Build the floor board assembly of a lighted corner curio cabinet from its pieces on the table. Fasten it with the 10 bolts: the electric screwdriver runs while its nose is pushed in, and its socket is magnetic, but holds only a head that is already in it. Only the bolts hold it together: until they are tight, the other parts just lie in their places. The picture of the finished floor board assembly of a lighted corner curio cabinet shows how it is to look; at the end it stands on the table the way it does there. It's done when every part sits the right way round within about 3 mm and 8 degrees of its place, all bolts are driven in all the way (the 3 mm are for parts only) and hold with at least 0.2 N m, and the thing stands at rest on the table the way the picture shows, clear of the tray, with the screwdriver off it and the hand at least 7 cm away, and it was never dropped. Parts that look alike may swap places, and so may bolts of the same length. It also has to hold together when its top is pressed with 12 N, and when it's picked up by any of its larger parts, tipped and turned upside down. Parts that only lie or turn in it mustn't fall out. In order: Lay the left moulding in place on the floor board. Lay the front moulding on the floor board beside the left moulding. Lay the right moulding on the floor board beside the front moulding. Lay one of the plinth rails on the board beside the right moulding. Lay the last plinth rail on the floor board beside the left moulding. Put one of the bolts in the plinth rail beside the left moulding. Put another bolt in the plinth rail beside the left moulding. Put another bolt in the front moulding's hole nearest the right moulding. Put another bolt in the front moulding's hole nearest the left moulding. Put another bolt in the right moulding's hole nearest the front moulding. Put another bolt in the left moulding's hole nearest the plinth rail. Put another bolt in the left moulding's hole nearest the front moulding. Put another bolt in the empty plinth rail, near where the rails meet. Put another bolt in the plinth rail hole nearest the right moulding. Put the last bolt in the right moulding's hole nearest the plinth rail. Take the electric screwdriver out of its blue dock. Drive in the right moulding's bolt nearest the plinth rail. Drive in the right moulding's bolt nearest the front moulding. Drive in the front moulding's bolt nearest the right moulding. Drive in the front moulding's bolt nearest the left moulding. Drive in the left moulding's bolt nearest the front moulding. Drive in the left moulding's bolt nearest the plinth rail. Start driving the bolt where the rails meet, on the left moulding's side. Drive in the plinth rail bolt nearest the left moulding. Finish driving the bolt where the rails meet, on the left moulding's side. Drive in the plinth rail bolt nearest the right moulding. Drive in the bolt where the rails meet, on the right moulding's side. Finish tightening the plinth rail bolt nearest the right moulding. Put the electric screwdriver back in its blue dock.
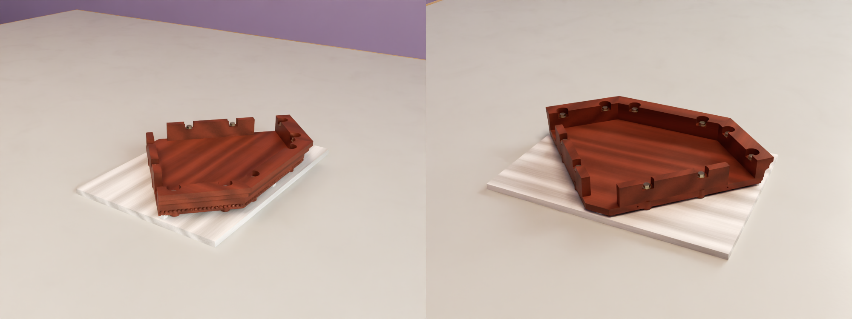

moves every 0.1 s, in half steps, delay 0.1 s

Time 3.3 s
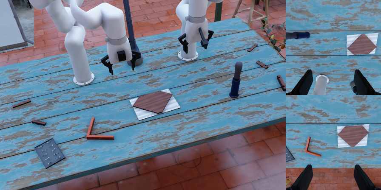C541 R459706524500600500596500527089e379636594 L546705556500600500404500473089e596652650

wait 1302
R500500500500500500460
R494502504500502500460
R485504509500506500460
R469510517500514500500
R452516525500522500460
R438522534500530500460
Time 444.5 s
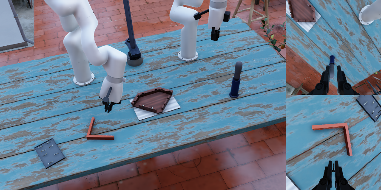C541 R439755516472594479405476522006e398636593 L570695567500600500543500590017e579647673

R588500559532480492500
R588500559532482492500
R590500560532482492500
R589500562532480492500
R590500565532480492500e553516494
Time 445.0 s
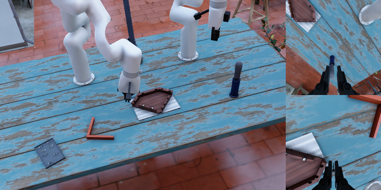C541 R460755531480598500402480501006e407638591 L570695567500600500543500590017e579647673

R590502565532480492500
R585502560530480491500
R588504559532480492500
R583506555529482493500
R570512545527486494500
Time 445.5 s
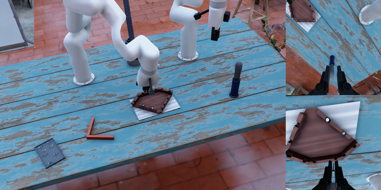C541 R486755549486595526403492476006e420643589 L570695567500600500543500590017e579647673

R551520533519490495500
R529528519512494498500
R511528509505498498500
R503522499
R499514497
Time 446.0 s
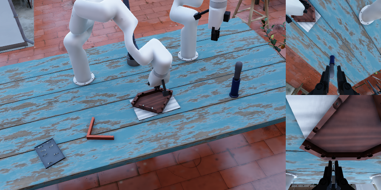C541 R497760557486591539406500466006e430649585 L570695567500600500543500590017e579647673

hold
hold
R500500500
R500500500
hold
hold
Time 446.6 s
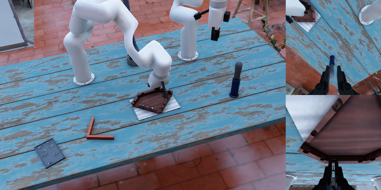C541 R497761557486591539406500467006e430650584 L570695567500600500543500590017e579647673

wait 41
R500502500
R500506500501500498500
R500508500502500496500
R498508499502500496500
R498508499
R498508499
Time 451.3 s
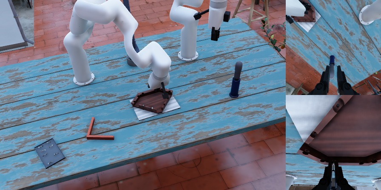C541 R497763557488591540406502467006e430650584 L570695567500600500543500590017e579647673

hold
R500502500
R502502501
R502504501
R502506501
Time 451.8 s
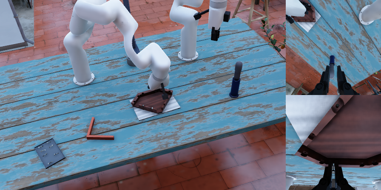C541 R497764557488591540406502467006e430650584 L570695567500600500543500590017e579647673

hold
R500506500
R500506500
R500506500
R500504500
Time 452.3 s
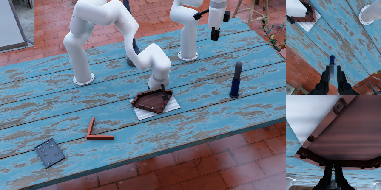C541 R497766557488591540406502466006e431651584 L570695567500600500543500590017e579647673

hold
hold
hold
hold
hold
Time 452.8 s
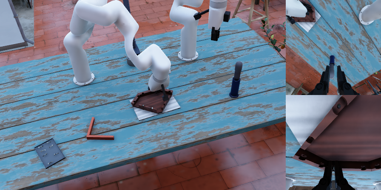C541 R497766557488591540406502467006e431651583 L570695567500600500543500590017e579647673

hold
hold
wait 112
R500500500500500500514
R500500500500500500506
hold
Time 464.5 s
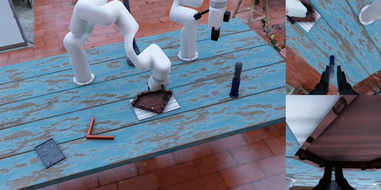C541 R497766557488591540406502467006e431651583 L570695567500600500543500590017e579647673

hold
hold
R501498498
R499494497
R501482494
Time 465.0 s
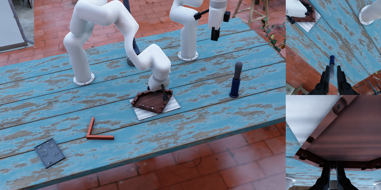C541 R498766557488591540406502467012e431651583 L570695567500600500543500590017e579647673

R498472490
R491462485496502500500
R475464478490506502500
R453470467485510504500
R435484455480514507500
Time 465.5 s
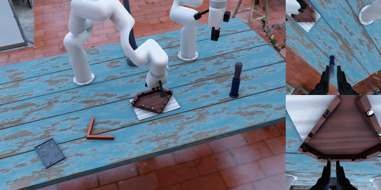C541 R494758553489593535405500469012e427648585 L570695567500600500543500590017e579647673

R423494445475518507500
R416498442471518507500
R409500439470518509500
R409500437470518509500
R411502438470520509500
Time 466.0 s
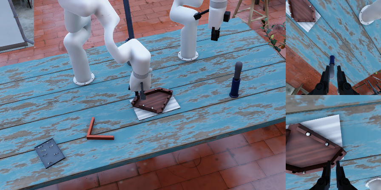C541 R472756538486598515402488486012e414641589 L570695567500600500543500590017e579647673

R412502436468520508500
R411502434468520508500
R414502433470518509500
R413502434470518509500
R416500436470518509500
